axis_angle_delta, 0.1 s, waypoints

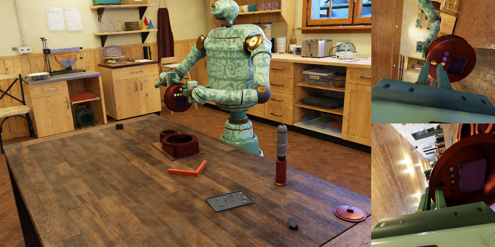R 406 -51 283, 17 98 0, 0 0 -100, 13. L 418 39 264, -17 -98 -3, 1 3 -100, 20. Base. Camera 1395 1564 615, -51 -81 -29, -83 55 -6

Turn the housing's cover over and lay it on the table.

right position: 0.0 0.0 0.1; rotation: 0.97 -0.24 0.02 0.4; gripper: 0.0
left position: 0.2 -2.0 -0.4
base: 0.0 0.0 0.0
